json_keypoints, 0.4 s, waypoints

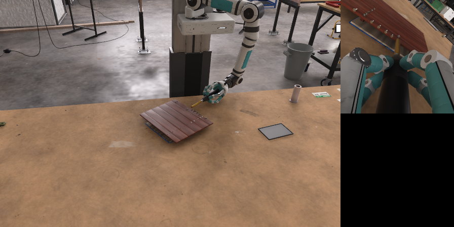R 421 7 59, 52 -84 -18, -84 -45 -30, 26, tips 0 -22 145, 19 -7 144, 12 16 144, -12 18 145, -22 -7 145. Base. Camera 1743 -396 864, -82 11 -56, 14 99 0
{"arm": {"points": [358.6, 107.8, 80.6, 440.1, 17.9, 66.3, 401.1, -3.2, 52.2], "thumb": [0.0, -22.2, 144.8], "index": [19.1, -6.8, 144.1], "middle": [11.9, 16.1, 144.4], "ring": [-11.6, 18.1, 145.0], "little": [-22.4, -7.3, 144.9]}, "base": [0.0, 0.0, 0.000]}

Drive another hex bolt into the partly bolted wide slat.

{"arm": {"points": [346.9, 128.6, 83.6, 422.1, 35.3, 66.9, 395.7, 21.0, 57.3], "thumb": [-2.0, 1.8, 129.8], "index": [-2.9, -8.4, 132.1], "middle": [3.9, 3.1, 137.4], "ring": [-3.7, -13.0, 124.9], "little": [10.6, 5.7, 118.9]}, "base": [-0.1, 0.1, 0.000]}
